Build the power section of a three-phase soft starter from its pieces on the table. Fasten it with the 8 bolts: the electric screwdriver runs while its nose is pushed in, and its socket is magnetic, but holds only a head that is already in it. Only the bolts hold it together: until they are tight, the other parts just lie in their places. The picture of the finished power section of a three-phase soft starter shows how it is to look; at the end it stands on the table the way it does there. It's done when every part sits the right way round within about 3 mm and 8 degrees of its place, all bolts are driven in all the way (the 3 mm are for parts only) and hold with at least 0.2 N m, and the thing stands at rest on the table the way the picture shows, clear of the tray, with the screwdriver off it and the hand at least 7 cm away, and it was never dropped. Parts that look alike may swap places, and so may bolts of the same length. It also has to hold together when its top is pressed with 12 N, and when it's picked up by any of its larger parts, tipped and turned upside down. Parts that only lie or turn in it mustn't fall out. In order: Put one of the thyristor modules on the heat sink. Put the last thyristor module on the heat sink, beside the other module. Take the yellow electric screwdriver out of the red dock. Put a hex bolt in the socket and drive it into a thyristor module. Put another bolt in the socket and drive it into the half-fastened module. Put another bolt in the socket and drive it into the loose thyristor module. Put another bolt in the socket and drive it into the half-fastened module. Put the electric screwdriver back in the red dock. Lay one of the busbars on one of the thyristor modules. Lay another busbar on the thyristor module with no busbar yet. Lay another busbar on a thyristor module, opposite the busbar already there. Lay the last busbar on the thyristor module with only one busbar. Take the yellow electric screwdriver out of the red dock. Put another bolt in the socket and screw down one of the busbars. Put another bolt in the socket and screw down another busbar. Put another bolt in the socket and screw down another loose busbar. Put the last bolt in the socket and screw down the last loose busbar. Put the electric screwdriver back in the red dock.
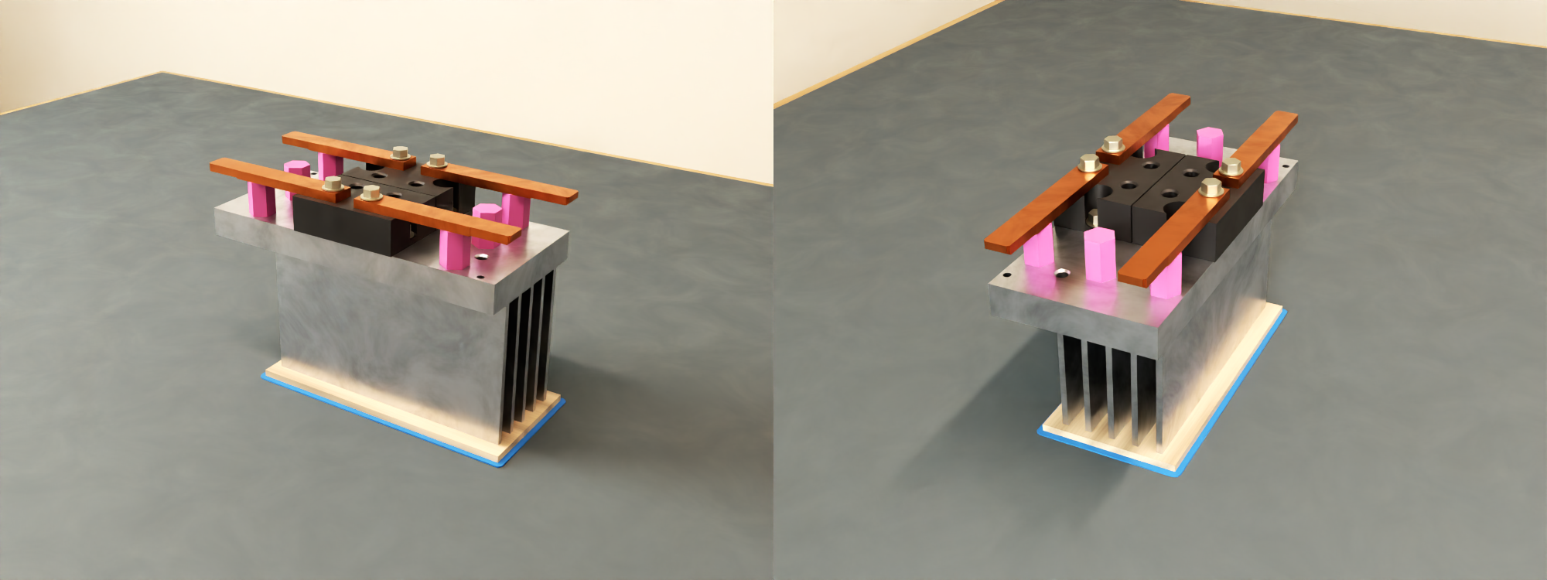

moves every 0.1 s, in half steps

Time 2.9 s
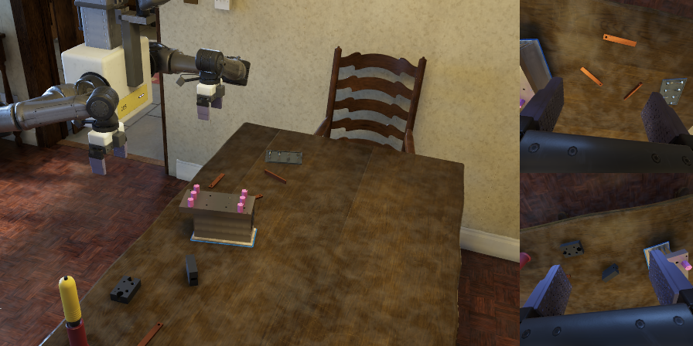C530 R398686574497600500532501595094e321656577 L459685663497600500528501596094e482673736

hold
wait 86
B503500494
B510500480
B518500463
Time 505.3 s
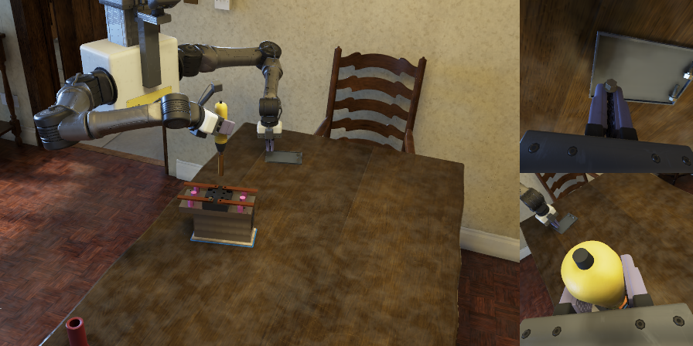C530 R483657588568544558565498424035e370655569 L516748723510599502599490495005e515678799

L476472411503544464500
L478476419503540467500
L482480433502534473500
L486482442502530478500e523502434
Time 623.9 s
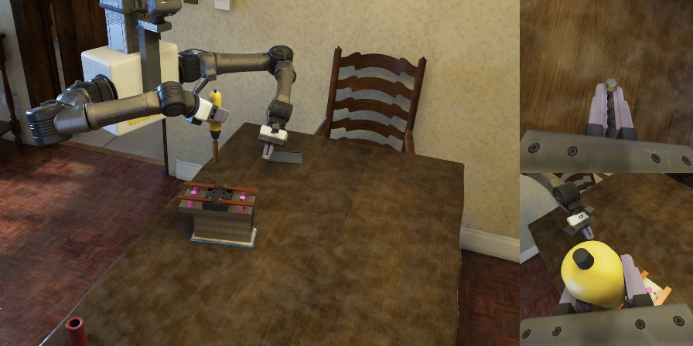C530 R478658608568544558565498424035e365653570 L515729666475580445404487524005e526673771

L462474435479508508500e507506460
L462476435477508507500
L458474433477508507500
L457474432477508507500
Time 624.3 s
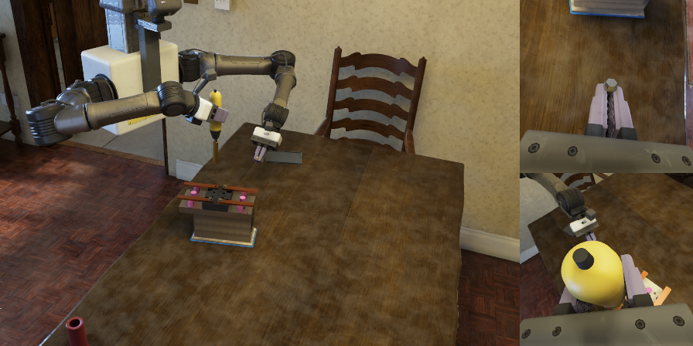C530 R478658608568544558565498424035e365653570 L506723651466567434407486534005e528676763

L459472436477508507500
L459474436477508507500e503516453
L457474435476508509500
L457472432476508509500
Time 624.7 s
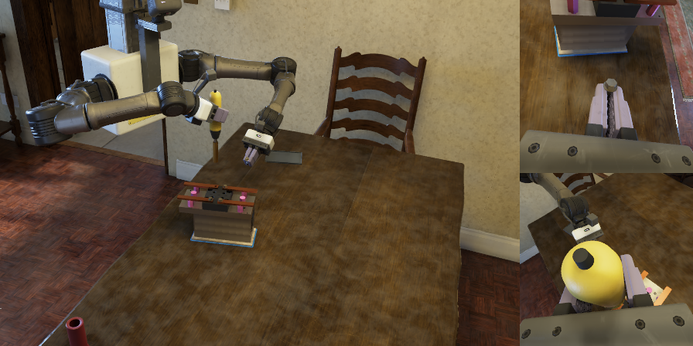C530 R478657608568544558565498424035e365653570 L497717637458553426410487542005e529680752

L461474437479508508500
L461474437477508507500
L458472433476508509500
L454470426473508510500
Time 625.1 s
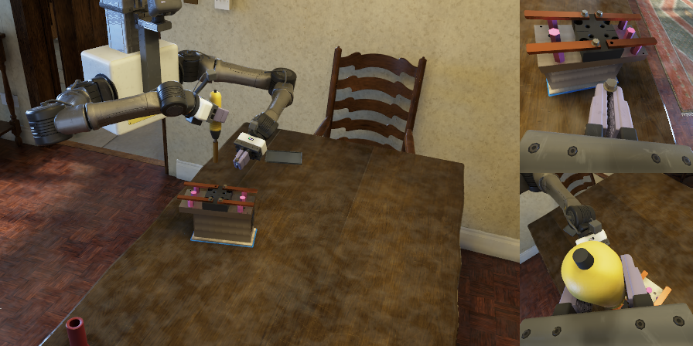C530 R478658608568544558565498424035e365653570 L488711624451538422413489549005e527687741

L449466418472510509500
L449470421474508508500
L455478431483506506500
L466488447491502504500
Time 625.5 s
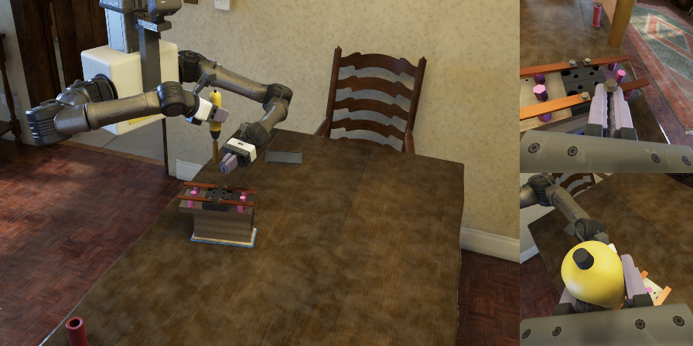C530 R478658608568545558565498424035e365653570 L478705609444522420417493555005e523698727

L475494460
L485498475
hold
hold
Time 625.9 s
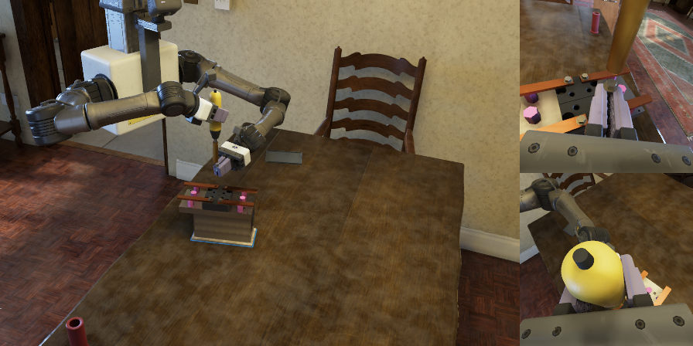C530 R478657608568544558565498424035e365653570 L474704603444521420417493556005e521698720

hold
L500500500
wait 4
L500500500
hold
hold
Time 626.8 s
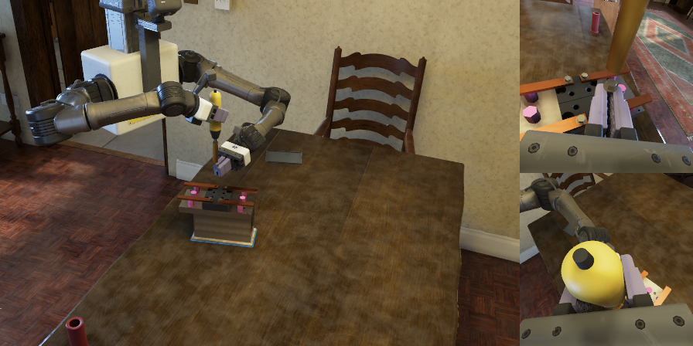C530 R478658608568544558565498424035e365653570 L474705603444521420417493556005e521698721

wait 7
L498496496
L495490492
L493488491
L497488493
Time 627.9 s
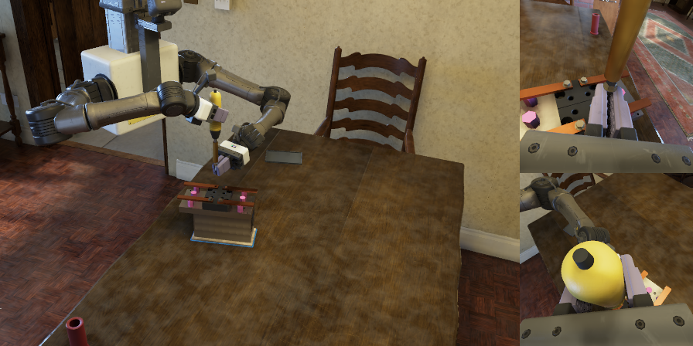C530 R478657608568544558565498424035e365653570 L474703602444521420417493556005e521696719

L499490497
hold
hold
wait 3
L500498500
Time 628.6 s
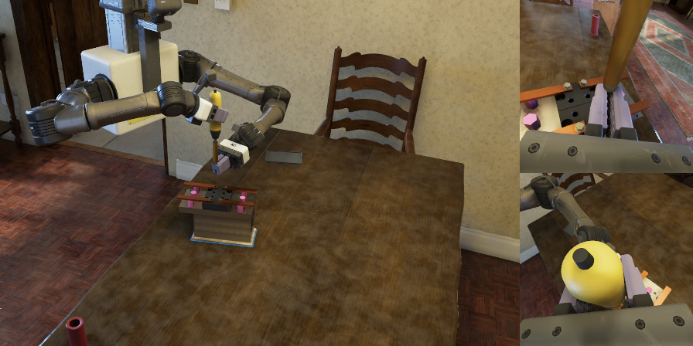C530 R478658608568544558565498424035e365653570 L473702602444521420417493556005e521695719

L500494500
L500492500
L501490498
L501490498
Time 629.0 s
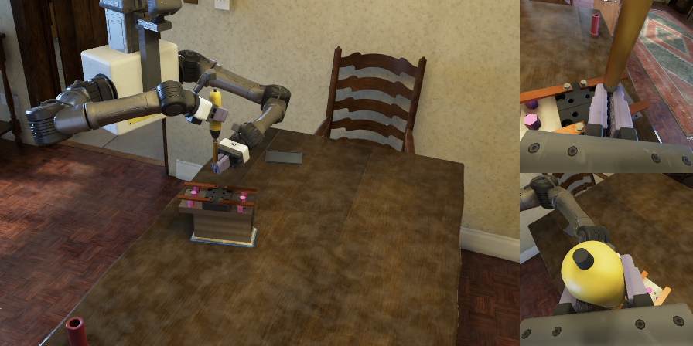C530 R478657608569544558565498424035e365653570 L473701602444521420417493555005e521694719

L501490498
hold
L500492500
L500492500
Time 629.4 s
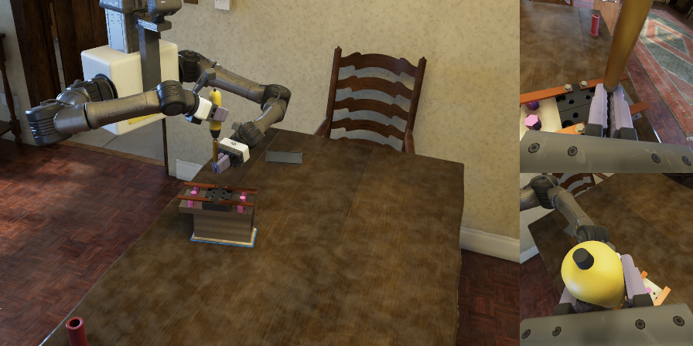C530 R478657608569544558565498424035e365653570 L473701602444521420417493556005e521694719

L500492500
L500492500
L502492501
hold
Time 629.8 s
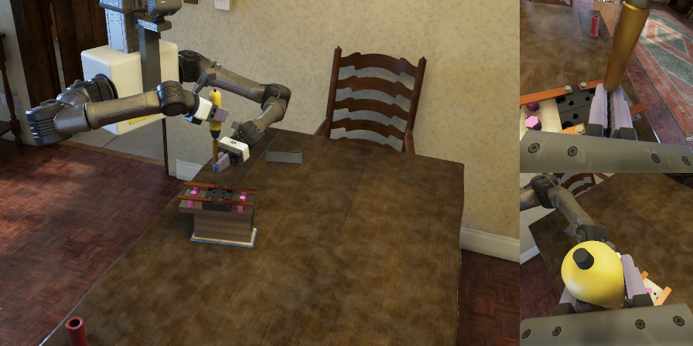C530 R478657608569544558565499424035e365653570 L473700602444521420417493556004e521693719

hold
L500500500
L500504500
L500504500
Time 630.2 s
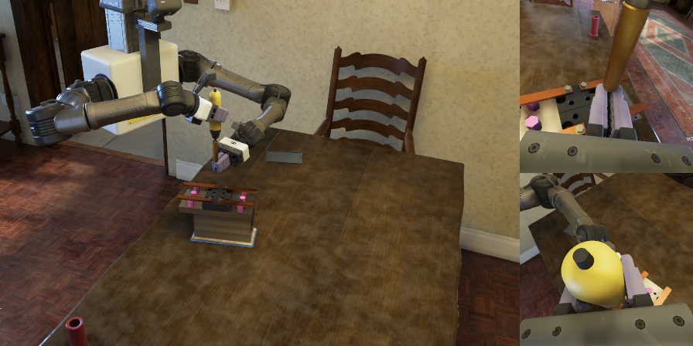C530 R478657608569544558565499424035e365653570 L473700602444521420417493556004e521693719

hold
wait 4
L502500501
L502502501500500500515
L500502500500500500511
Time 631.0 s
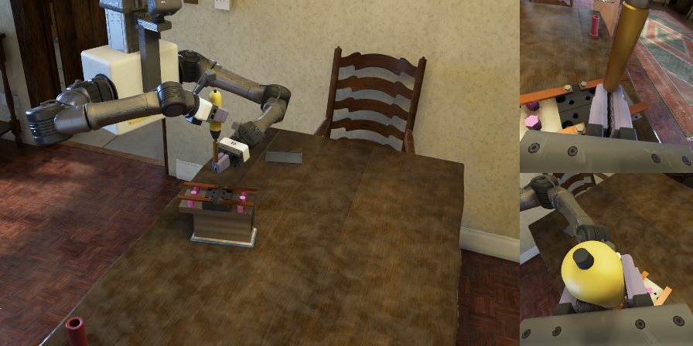C530 R478657608569544558565499424035e365653570 L473700602444521420417493556004e521694719

L500500500
hold
hold
hold
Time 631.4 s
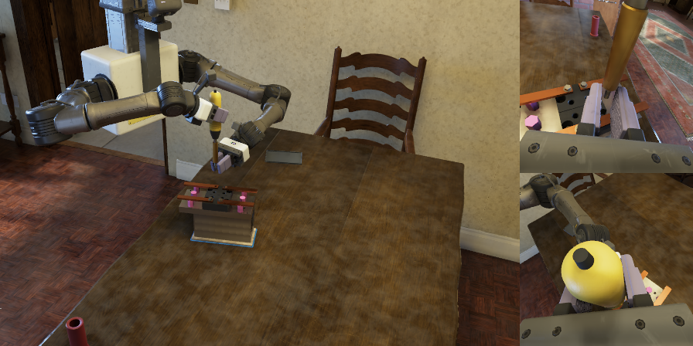C530 R478658608568545558565498424035e365653570 L473700602444521420417493556015e521694719

L504500505
L513500517
R500506500 L524500530504500498500
R500522500 L530498544512500491500
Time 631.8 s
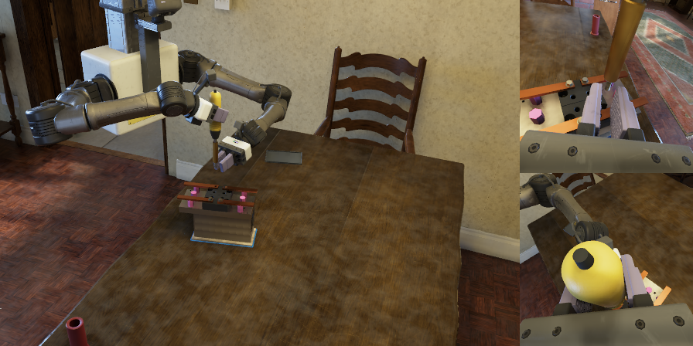C530 R478658608568544558565498424035e365653570 L475700604445521420417493555015e522694722

R500542500 L533492550520500486500
R500556500 L533488550525500482500
R499558502 L532492545525500482500
R498550499 L523494535520502486500
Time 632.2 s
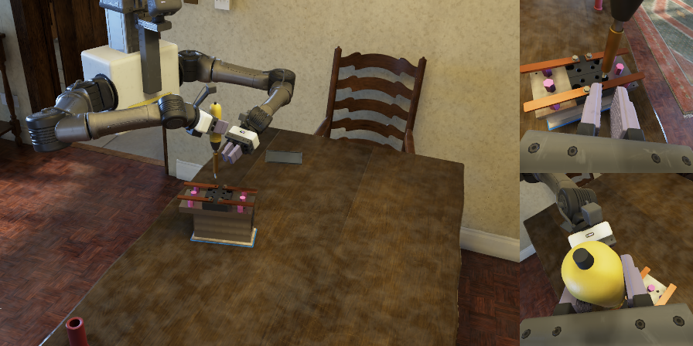C530 R478668608569544558565498424035e364658569 L482699615448540424416494554015e526680730

R498534499 L514496523512502491500
hold
R500502500 L502500501
hold
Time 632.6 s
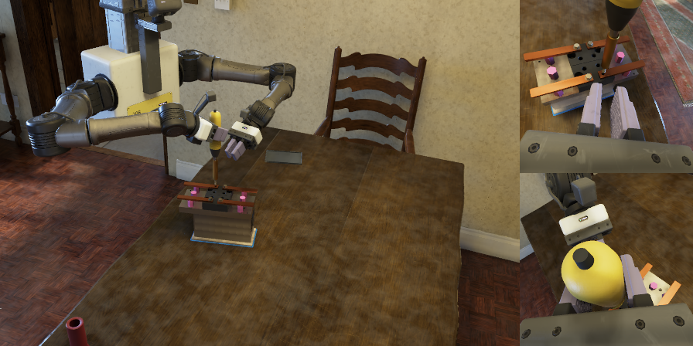C530 R478673608568544558565498424035e364661568 L484699617449546427416494554015e527677732

hold
hold
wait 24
R501500498
R501502498
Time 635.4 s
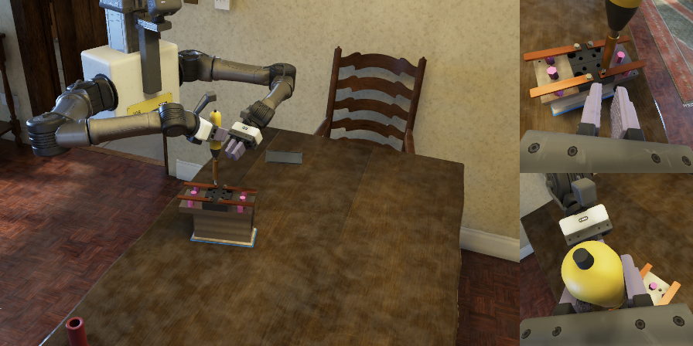C530 R478673608568544558565498424035e364661568 L484699617449546427416494555015e527677732

R500504500
R500506500
R500506500
R498506499
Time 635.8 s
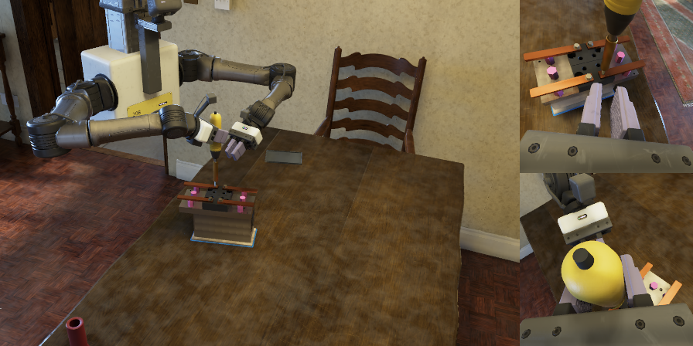C530 R478675608568544558565498424035e364661568 L484699617449546427416494555015e527677732

hold
hold
R501498498
hold
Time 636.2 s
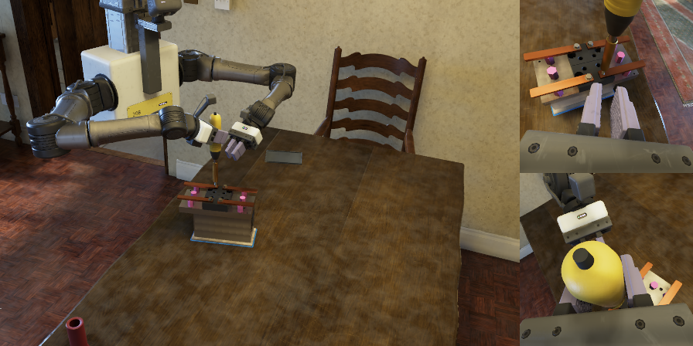C530 R478675608569544558565498424035e364662568 L484699617449546427416494555015e527677732

hold
R500500500
R500504500
R500508500
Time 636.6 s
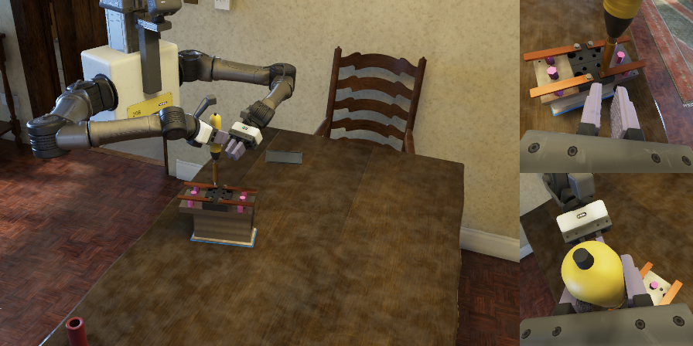C530 R478676608568544558565498424035e364662568 L484699617449546427416494555015e527677732

R498508499
R498508499
R500508500
R501508498
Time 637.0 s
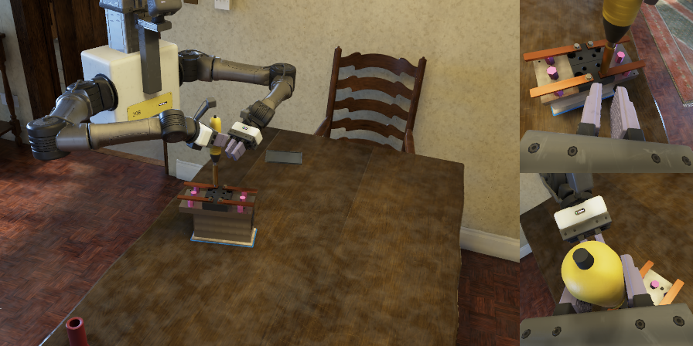C530 R478678608569544558565498424035e363663568 L484699617449546427416494555015e527677732

R500508500
R499508497
R500510500
R500512500
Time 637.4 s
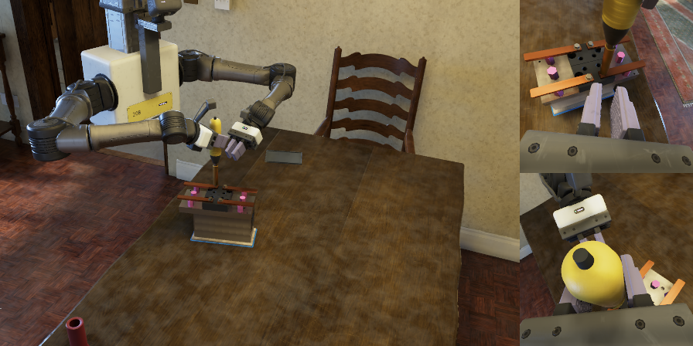C530 R478678608569544558565499424035e363664568 L484699617449546427416494555015e527677732

hold
hold
hold
hold
